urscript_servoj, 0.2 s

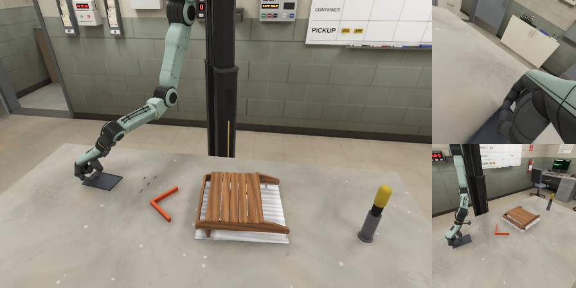R joints -40 22 69 -33 -63 68, 632 343 20, 10 11 -99, 95 -30 7, 0, tips 23 47 128, 25 63 130, 8 53 78, -13 50 70. Torso joints 680. Base. Camera 409 1394 768, -28 -80 -53, -94 34 -1
servoj([-0.6945, 0.3775, 1.1999, -0.5774, -1.1068, 1.1781])
rq_move(255)
set_thumb([0.023, 0.047, 0.128])
set_index([0.025, 0.063, 0.130])
set_middle([0.008, 0.053, 0.078])
set_ring([-0.013, 0.050, 0.070])
set_torso([0.680])
set_base([0.000, 0.000, 0.0000])

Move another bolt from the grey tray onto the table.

servoj([-0.6948, 0.3772, 1.2036, -0.5768, -1.1100, 1.1762])
set_thumb([0.023, 0.050, 0.127])
set_index([0.026, 0.060, 0.129])
